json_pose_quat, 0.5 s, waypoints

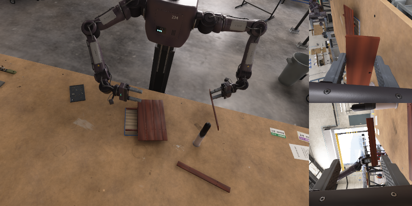R 500 -55 190, 0 100 0, -1 0 -100, 68. L 277 400 122, 43 -83 -35, -2 38 -92, 47. Base. Camera 1227 84 1038, -64 -4 -77, -21 97 12
{"right": {"position": [0.500, -0.055, 0.190], "rotation": [0.707, -0.708, 0.002, 0.003], "gripper": 0.068}, "left": {"position": [0.277, 0.400, 0.122], "rotation": [0.177, -0.129, 0.812, -0.541], "gripper": 0.047}, "base": [0.000, 0.000, 0.000]}

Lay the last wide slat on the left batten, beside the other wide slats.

{"right": {"position": [0.500, -0.054, 0.191], "rotation": [0.708, -0.706, 0.003, 0.002]}, "left": {"position": [0.252, 0.337, 0.153], "rotation": [0.156, -0.111, 0.758, -0.623], "gripper": 0.037}}
